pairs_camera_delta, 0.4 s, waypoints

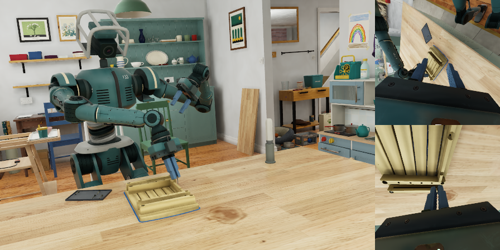R -42 172 1144, 36 92 -13, 75 -20 63, 6. L -44 -80 1476, -50 81 -30, 62 58 53, 48. Base. Camera 447, -8 -98 -16

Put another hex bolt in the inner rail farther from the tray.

R: position x=+30 y=+19 z=-5 rotation rx=-2.9 ry=-0.6 rz=+0.8 grip=-6 | L: position x=+0 y=+0 z=+0 rotation rx=+0.0 ry=+0.0 rz=+0.1
